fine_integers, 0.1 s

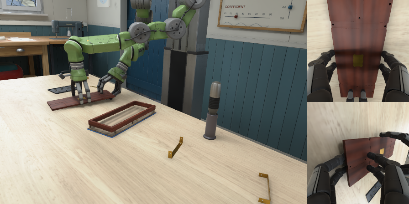R 422 -41 32, 58 -7 -81, 80 -10 59, 45, tips 18 -31 147, 18 30 147, -18 30 147, -18 -31 147. L 550 -59 27, -8 0 -100, -13 -99 1, 113, tips 18 65 148, 18 -64 148, -18 -64 148, -18 65 148. Base. Camera 1061 1076 423, -62 -71 -32, -76 64 5
42194,-4141,3231,19610,17318,5670,4540,1842,-3102,14663,1842,3038,14654,-1842,3036,14655,-1842,-3085,14655,54974,-5853,2735,31295,-2042,-1182,11278,1841,6500,14833,1842,-6378,14818,-1842,-6381,14800,-1842,6462,14757,0,0,0

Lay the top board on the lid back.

42471,-4188,3278,19601,17311,5679,4564,1842,-3085,14676,1842,3071,14660,-1842,3068,14661,-1842,-3061,14662,54944,-5830,2552,31303,-2052,-1144,10922,1841,6503,14881,1842,-6332,14867,-1842,-6337,14846,-1842,6366,14806,1,-11,-2
